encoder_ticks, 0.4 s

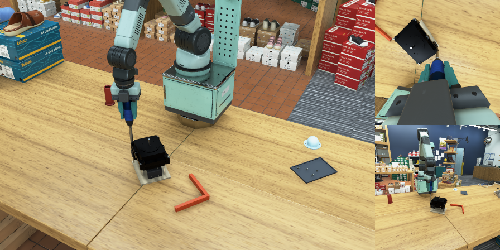R joints 16 27 12 118 -9 36 -24, 410 -74 226, 0 1 -100, 42 -91 -1, 33. Camera 1320 670 973, -72 -40 -57, -48 88 0
2235,2353,2188,3393,1951,2459,1778,33

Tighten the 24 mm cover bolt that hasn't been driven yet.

2229,2356,2183,3397,1944,2447,1786,0
